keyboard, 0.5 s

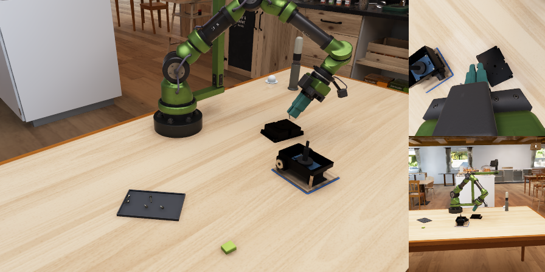R 279 451 983, -56 82 -10, -17 1 99, 6. Camera 553, 0 48 88, 100 0 0

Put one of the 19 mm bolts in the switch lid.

> d25 f43 w89 k3 e1 j11 x2
